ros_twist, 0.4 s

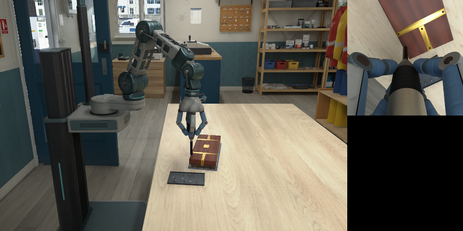R 492 -278 921, -4 -6 -100, 12 -99 6, 25, tips 0 -27 156, 29 0 156, 0 17 157, -16 0 157. Base. Camera 430 -1495 1374, -1 95 -30, 100 1 -1

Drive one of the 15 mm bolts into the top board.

twist: {linear: {x: 0.001, y: 0.001, z: -0.001}, angular: {x: 0.00, y: 0.00, z: 0.00}}
gripper: {position: 0.010}
thumb: {thumb_x: 0.000, thumb_y: 0.000, thumb_z: 0.000}
index: {index_x: 0.000, index_y: 0.000, index_z: 0.000}
middle: {middle_x: 0.000, middle_y: 0.000, middle_z: 0.000}
ring: {ring_x: 0.000, ring_y: 0.000, ring_z: 0.000}
cmd_vel: {linear: {x: 0.000, y: 0.000}, angular: {z: 0.000}}
